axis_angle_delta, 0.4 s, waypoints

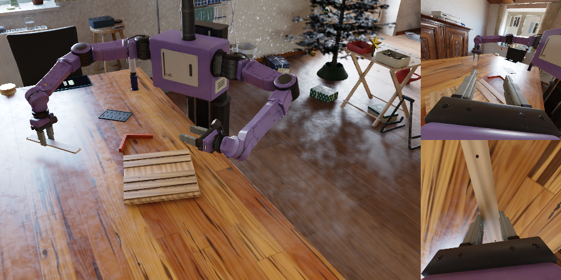R 610 -383 55, 0 0 -100, 99 11 0, 36. L 470 272 219, 0 -100 0, -100 0 0, 59. Base. Camera 1552 1026 987, -73 -44 -52, -52 86 0

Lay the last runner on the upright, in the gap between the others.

right position: -1.5 3.9 6.6; rotation: 1.00 0.07 -0.05 9.5; gripper: 2.6
left position: 0.0 0.0 0.0
base: 0.0 0.0 0.0
